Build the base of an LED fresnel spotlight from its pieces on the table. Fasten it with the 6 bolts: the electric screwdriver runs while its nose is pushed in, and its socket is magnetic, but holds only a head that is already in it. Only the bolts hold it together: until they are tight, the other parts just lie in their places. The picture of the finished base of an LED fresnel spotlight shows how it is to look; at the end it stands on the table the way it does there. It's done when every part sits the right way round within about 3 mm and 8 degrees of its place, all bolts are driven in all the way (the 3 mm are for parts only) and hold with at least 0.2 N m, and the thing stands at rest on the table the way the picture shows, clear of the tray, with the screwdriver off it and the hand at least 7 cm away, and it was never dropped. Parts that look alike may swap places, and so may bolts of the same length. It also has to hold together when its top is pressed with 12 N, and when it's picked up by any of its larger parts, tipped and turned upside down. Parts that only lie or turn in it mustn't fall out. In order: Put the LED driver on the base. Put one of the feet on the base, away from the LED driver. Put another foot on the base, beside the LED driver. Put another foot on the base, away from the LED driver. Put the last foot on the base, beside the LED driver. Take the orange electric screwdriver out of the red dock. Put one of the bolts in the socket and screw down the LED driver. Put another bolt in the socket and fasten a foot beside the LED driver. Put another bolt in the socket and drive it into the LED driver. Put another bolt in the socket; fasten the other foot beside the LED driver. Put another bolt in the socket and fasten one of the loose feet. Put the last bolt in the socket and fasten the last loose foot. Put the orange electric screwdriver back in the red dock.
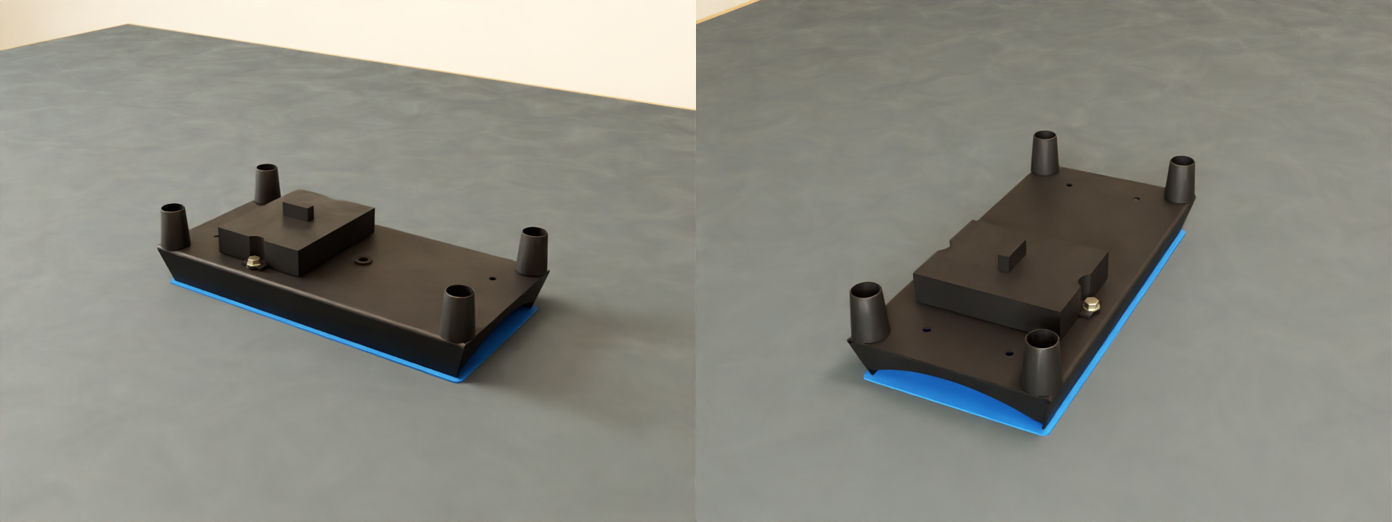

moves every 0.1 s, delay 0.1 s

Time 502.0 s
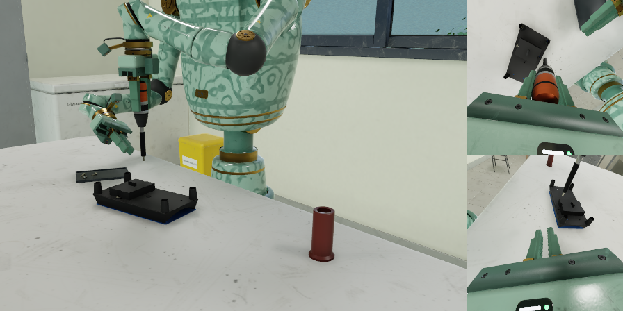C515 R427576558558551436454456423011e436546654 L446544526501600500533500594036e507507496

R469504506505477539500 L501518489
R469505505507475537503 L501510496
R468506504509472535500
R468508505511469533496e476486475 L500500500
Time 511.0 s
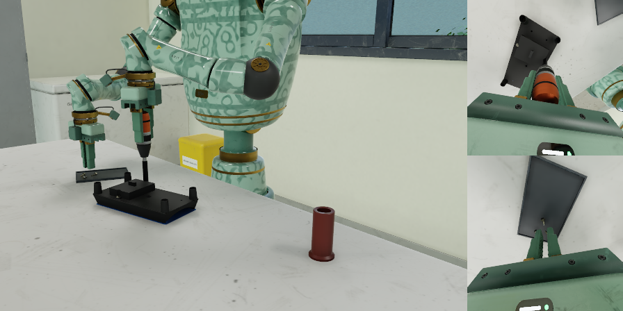C515 R399590563500600501576500435010e414534633 L448560521501600501533499594036e515521503

L501503500
hold
L501503501
hold
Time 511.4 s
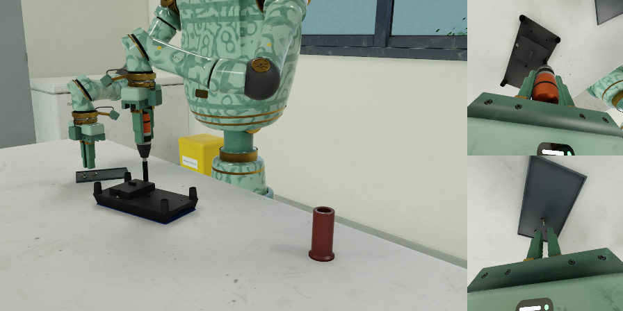C515 R399590563500600501576500435010e414534633 L448560521500600501533499594036e516522503

hold
L501503500
hold
hold
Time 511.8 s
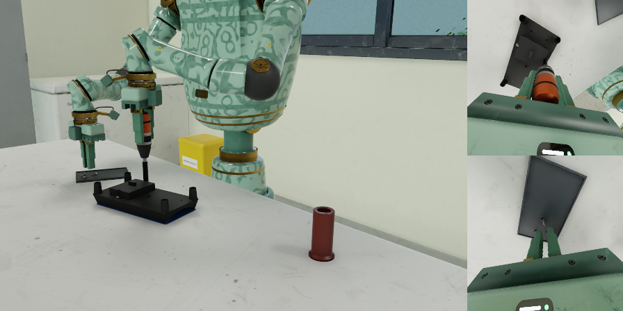C515 R399589563500600501576500435010e414534633 L448561521500600501533499594036e516522503

hold
L501503500
hold
hold
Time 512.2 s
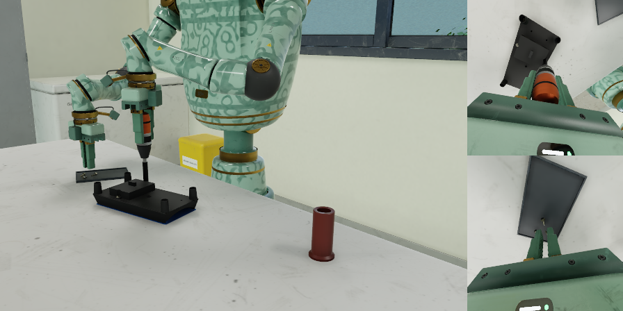C515 R399589563500600501576500435010e414534633 L448561521500600501533499594036e516522503

hold
hold
L501503501
hold
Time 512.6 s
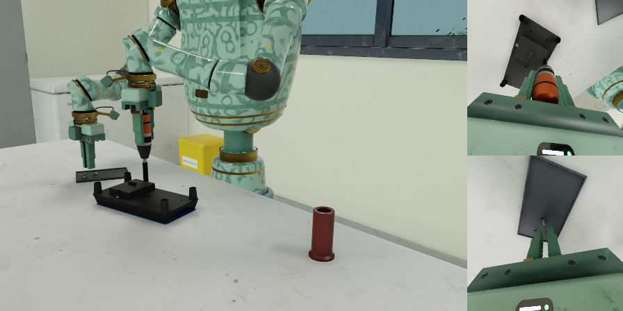C515 R399589563500600501576500435010e414534633 L448561521500600501533499594036e516522503

hold
hold
hold
L500503500
